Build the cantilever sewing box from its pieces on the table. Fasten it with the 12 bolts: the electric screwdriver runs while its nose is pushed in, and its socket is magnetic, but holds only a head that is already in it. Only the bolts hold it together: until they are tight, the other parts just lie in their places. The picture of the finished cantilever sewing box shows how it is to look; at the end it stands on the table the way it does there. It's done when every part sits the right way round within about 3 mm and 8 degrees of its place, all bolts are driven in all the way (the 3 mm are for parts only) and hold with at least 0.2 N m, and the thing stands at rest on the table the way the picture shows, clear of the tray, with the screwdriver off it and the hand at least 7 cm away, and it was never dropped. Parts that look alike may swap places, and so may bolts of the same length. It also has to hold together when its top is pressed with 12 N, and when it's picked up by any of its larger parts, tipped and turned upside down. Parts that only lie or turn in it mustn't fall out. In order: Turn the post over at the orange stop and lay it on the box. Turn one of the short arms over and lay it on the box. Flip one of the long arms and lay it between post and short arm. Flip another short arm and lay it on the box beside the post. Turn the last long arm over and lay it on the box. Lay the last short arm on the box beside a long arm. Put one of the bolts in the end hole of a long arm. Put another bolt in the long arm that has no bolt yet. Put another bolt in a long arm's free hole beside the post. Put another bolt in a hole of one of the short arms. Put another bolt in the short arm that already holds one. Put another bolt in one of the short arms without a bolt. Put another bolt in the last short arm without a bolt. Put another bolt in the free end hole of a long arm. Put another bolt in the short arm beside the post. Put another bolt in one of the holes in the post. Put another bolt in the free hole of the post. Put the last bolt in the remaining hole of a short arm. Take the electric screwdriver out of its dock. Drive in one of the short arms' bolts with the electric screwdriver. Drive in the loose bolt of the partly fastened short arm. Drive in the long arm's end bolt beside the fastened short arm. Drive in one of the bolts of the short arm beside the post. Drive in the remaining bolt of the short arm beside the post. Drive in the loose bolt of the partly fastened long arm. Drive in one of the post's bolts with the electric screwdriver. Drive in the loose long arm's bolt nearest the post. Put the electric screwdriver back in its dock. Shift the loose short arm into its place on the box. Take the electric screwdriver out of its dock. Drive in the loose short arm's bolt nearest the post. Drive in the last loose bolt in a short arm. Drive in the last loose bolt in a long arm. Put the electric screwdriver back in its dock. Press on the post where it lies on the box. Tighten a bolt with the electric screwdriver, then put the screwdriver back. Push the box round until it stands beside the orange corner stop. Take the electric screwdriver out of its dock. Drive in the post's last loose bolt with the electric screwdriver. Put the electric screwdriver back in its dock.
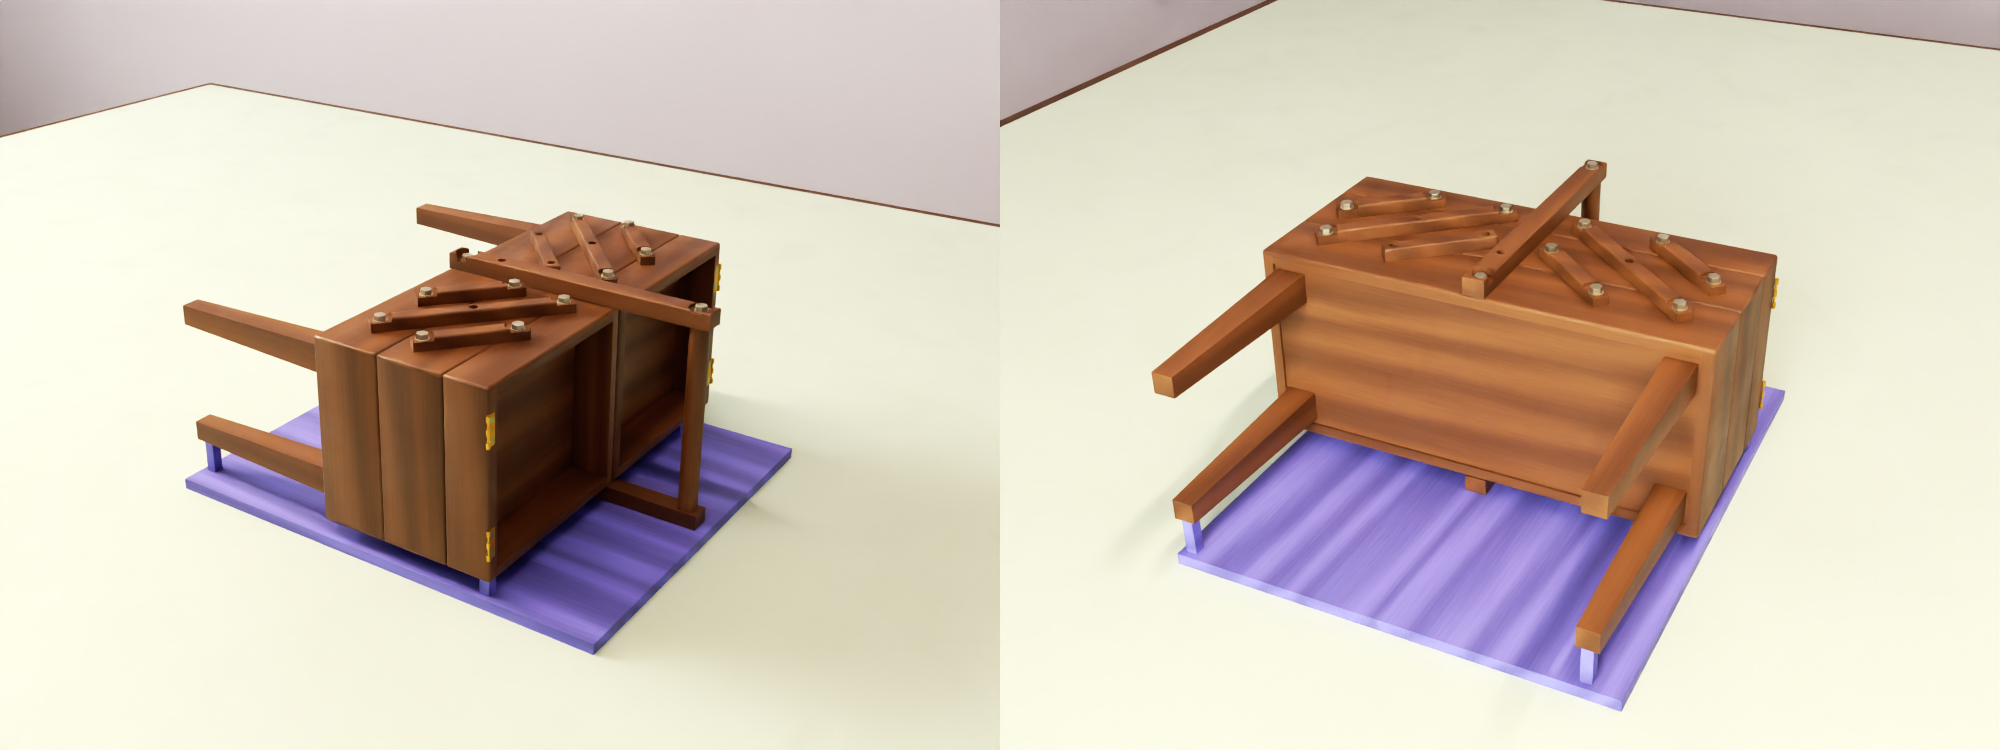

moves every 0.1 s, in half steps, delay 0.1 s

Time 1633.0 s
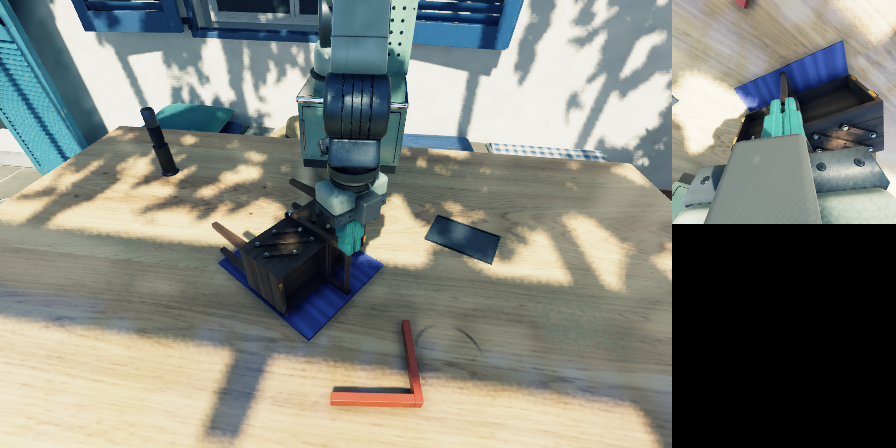C541 R507593341500600500422500438005e508467388

R500500500500466500500
R500500500500466500500
R500500500500468500500
R500500500500468500500
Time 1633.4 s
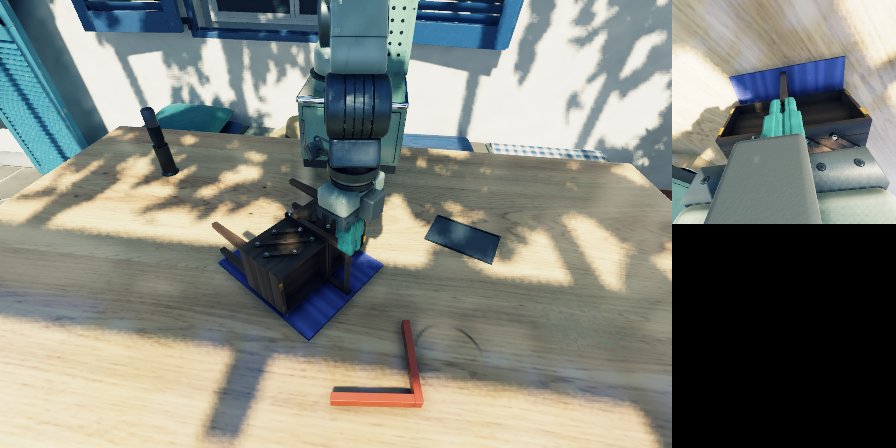C541 R507593341500600500438500421005e506467388

R500500500500468500500
R500500500500468500500
R500500500500466500500
R500500500500472500500
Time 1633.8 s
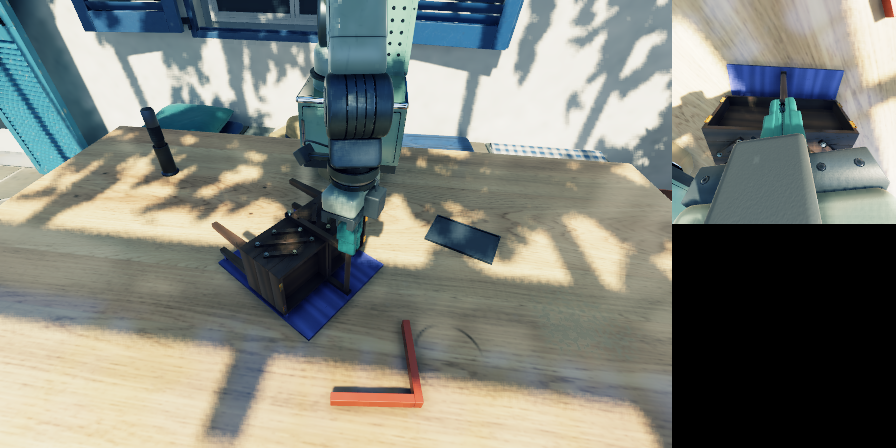C541 R507593341500600500458500409005e504467388

R500500500500484500500
hold
hold
hold
